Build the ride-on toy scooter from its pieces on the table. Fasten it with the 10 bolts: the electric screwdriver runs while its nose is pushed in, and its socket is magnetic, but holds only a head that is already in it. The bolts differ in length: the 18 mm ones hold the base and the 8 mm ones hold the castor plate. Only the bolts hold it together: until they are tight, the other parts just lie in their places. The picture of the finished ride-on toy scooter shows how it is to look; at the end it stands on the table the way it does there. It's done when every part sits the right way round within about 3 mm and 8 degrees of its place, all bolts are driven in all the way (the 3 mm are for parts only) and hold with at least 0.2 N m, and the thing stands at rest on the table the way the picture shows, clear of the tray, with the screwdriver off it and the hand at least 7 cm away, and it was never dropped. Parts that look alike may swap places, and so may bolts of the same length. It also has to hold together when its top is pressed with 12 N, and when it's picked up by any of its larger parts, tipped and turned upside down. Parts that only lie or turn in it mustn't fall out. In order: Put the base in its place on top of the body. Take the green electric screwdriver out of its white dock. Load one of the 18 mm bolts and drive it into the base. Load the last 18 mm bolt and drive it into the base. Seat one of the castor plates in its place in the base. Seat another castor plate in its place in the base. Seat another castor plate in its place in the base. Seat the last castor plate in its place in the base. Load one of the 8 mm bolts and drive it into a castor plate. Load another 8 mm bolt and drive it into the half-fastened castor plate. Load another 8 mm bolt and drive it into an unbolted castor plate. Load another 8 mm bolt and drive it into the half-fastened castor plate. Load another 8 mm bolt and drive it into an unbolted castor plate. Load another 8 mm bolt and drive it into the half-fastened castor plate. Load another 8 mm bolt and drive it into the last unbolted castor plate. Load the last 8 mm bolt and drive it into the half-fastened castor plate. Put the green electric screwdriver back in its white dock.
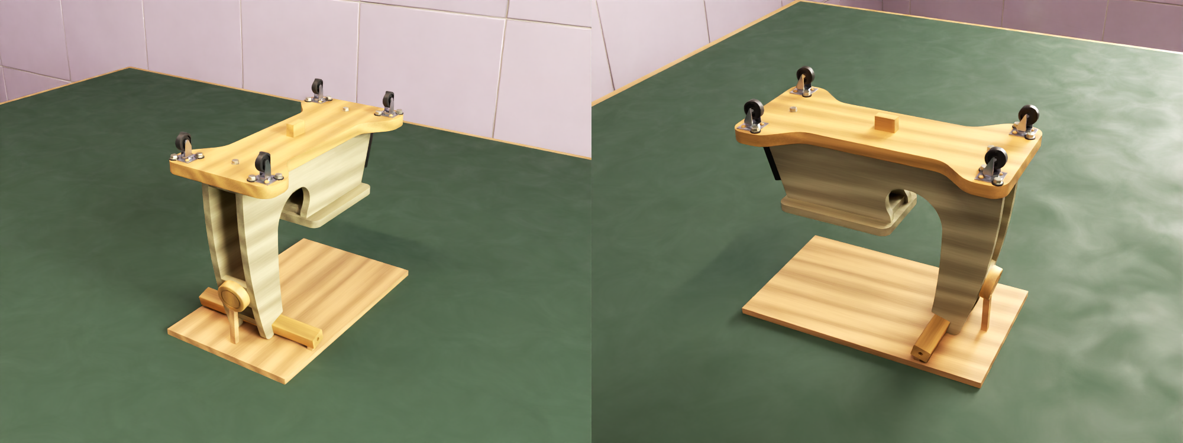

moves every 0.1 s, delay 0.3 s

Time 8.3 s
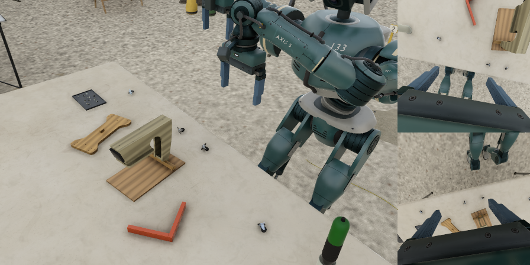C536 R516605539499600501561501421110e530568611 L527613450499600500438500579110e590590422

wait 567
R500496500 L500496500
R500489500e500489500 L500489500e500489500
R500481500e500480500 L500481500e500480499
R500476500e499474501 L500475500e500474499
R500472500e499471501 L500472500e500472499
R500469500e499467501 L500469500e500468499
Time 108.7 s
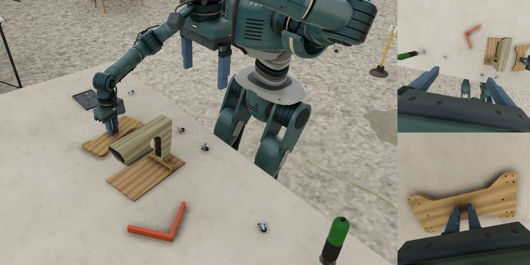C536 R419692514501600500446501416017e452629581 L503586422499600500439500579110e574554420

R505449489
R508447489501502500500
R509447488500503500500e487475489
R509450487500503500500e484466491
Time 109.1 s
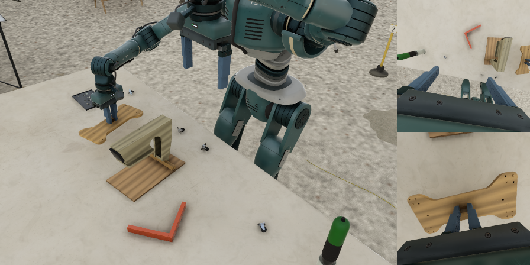C536 R421672511500600500443500418017e448623580 L503586422499600500439500579110e574554420

R512454483500503500500e485462488
R517459478500503499500e488462482
R523470469500503499500e493465475 Le501497501
R527482462500503500500e499471467
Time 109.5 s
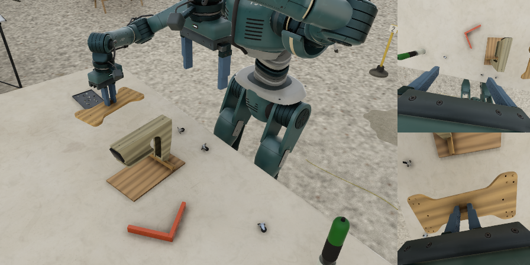C536 R424653506500600500440500420017e443614577 L503586422499600500439500579110e574554420

R530491457500503500500
R531497456499503500500
R530501459499502500500
R526501464499502500500
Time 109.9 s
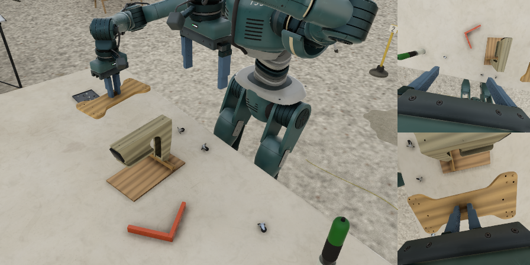C536 R433640494501600501437501423017e440600567 L503586422499600500439500579110e574553421

R518504475
R508509488500501500500
R502509497
hold
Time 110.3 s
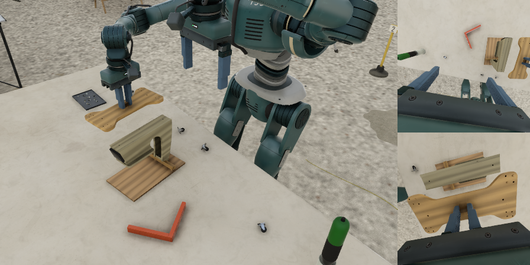C536 R446639475501600500434501425017e446598548 L503586421499600500439500579110e574553421

R500500500
hold
hold
hold
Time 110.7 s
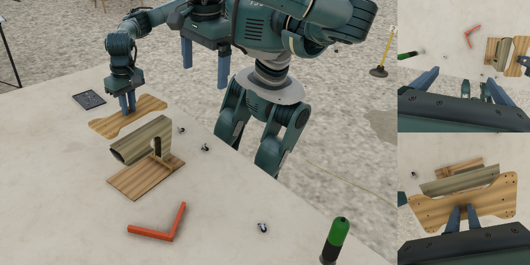C536 R447642473501600500433501426017e447599547 L503586422499600500439500579110e574553421

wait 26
R501500499
R503501496
R507504493
R513507489
R517509487
R518509487
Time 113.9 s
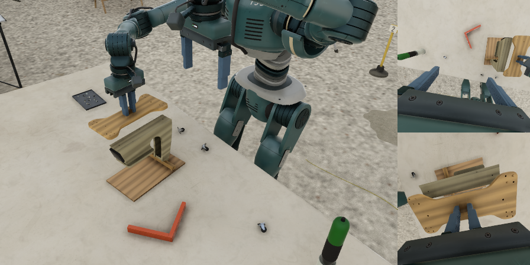C536 R448643472501600500433501426017e448599545 L503586422499600500439500579110e574553421

R516509489
R511508492
R506505496
R503502499
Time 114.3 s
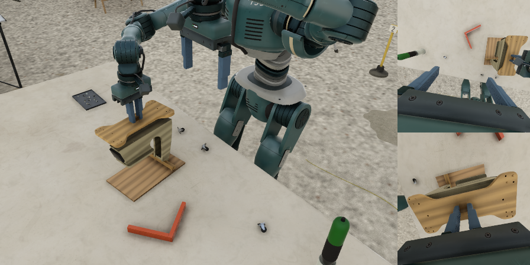C536 R454646467501600501433501426017e451601541 L503586421499600500439500579110e574553421

hold
R500500500
hold
hold
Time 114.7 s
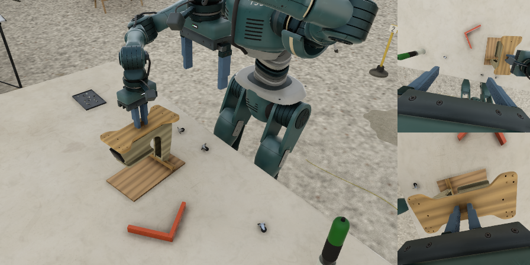C536 R457648465501600500433501426017e452602539 L503586422499600500439500579110e574553421

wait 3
R500502499
R500504499
R500506500
R500505500
R500505500
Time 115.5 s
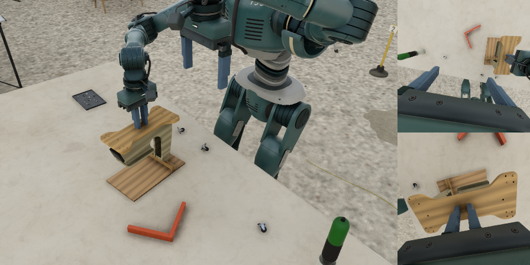C536 R457649464501600500433501426017e452602539 L503586422499600500439500579110e574553421

R500505500
R500500500
hold
hold
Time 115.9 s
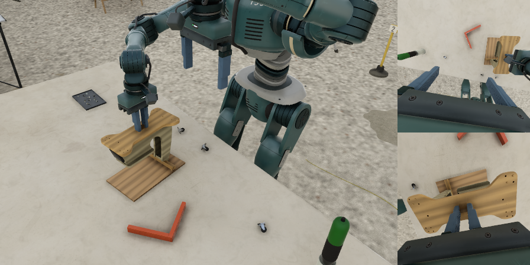C536 R457651464501600500433501426017e453603539 L503586422499600500439500579110e574553421

R500500500500500500500
hold
hold
hold
R500500500500500500523
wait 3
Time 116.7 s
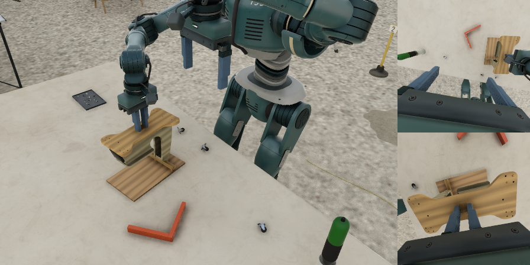C536 R457651464501600500433501426017e453603539 L503586422499600500439500579110e574553421

hold
hold
hold
hold
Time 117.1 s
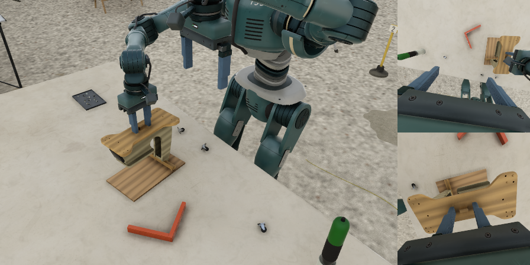C536 R457651464501600500433501426040e453603539 L503586422499600500439500579110e574553421

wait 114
R500496501 L503499497500499500500
R500491501 L508499493500497500496
R500483499 L518504486499494500500
R500478498 L527511480499492500496
R501481499 L534515475499490500500
R500487500 L536515472498489500496
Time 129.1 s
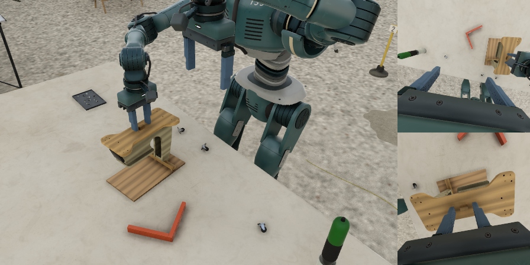C536 R457648464501600500433501426040e452602539 L505586419499600500437500577106e576554420

L536515471498489500500e533512499
L536515470499489500496
R500500500 L536516469499488500500
L536517469498488500496
